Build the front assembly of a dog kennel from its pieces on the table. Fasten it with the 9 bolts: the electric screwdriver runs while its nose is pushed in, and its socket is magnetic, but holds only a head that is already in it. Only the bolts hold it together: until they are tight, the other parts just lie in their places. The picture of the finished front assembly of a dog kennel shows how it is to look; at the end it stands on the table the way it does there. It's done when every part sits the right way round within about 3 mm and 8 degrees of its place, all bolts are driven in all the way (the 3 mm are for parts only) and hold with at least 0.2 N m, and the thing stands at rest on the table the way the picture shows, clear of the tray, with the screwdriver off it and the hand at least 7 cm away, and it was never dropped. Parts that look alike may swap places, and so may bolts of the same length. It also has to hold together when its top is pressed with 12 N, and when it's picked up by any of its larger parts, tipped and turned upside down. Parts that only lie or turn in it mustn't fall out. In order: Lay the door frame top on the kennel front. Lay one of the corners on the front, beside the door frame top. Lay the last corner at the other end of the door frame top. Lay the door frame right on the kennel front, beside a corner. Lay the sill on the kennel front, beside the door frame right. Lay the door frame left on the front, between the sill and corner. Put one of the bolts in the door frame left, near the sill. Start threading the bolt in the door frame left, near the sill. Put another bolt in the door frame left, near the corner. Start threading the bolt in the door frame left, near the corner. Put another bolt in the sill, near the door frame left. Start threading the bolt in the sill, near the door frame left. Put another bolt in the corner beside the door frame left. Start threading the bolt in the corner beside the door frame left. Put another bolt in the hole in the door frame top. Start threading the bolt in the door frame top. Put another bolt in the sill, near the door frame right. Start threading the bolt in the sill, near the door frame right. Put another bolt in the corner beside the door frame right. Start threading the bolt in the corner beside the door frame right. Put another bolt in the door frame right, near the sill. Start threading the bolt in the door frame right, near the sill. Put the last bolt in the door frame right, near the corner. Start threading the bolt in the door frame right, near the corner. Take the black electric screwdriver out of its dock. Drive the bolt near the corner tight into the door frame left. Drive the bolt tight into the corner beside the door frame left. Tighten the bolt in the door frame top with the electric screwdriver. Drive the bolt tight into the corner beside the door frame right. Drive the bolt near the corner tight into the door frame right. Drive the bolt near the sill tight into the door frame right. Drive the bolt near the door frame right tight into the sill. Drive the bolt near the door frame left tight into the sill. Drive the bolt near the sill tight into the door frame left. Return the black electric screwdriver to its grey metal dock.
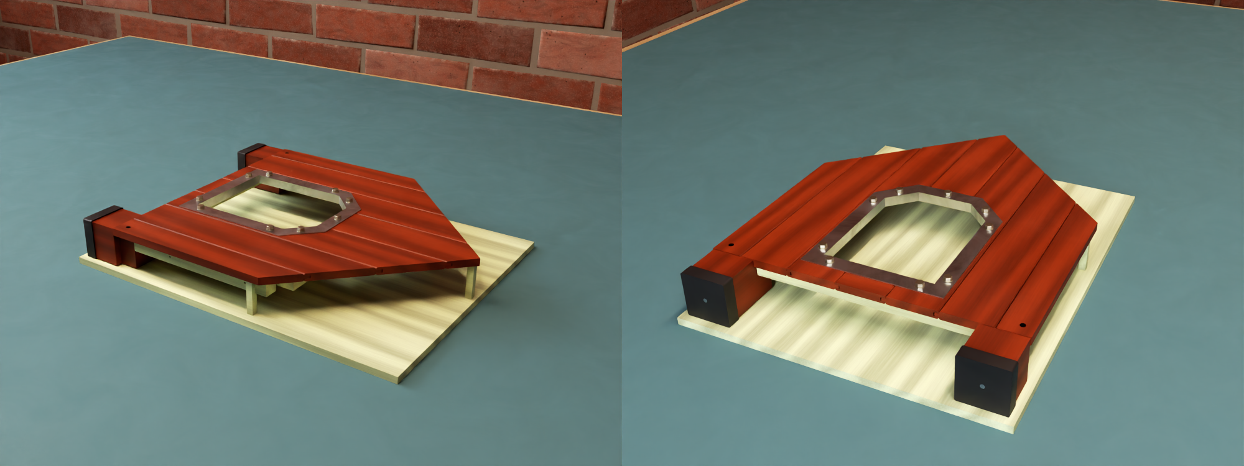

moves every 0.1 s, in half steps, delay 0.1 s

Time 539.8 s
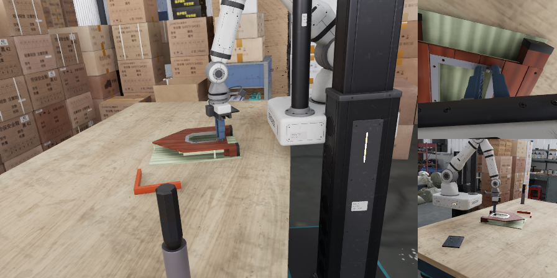C520 R507593506499600502531502405014e544449507

R502500501498474499500
R500500500501430498500
R502500501500406500500
R501500498500398500500
R500502500500398500500
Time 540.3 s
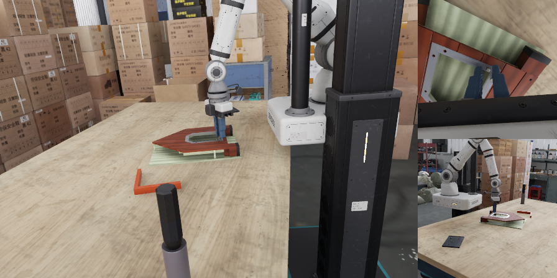C520 R507593506500600499568500427014e544449508

R500502500500398500500
R500500500500398500500
R500500500500398500500
R500500500500398500500
R500500500501398498500
